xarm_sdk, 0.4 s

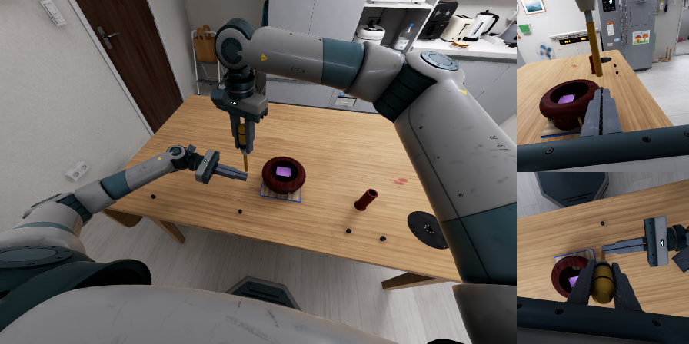R 507 140 1068, -1 0 -100, 35 94 0, 29. L 508 150 910, 0 -98 -21, -100 0 0, 2. Base. Camera 130 18 1432, 61 12 -78, 20 -98 0
right.set_servo_cartesian([507.5, 139.9, 1068.3, 180.0, -0.7, 159.8])
right.set_gripper_position(196)
left.set_servo_cartesian([508.1, 150.4, 909.5, 179.7, -78.1, -89.7])
left.set_gripper_position(12)
base.move(0.0, 0.0, 0.0)

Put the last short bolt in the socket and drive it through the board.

right.set_servo_cartesian([508.1, 140.2, 1045.8, 179.9, -0.7, 159.8])
right.set_gripper_position(129)
left.set_servo_cartesian([507.6, 150.0, 910.3, 179.8, -78.1, -89.8])
left.set_gripper_position(3)
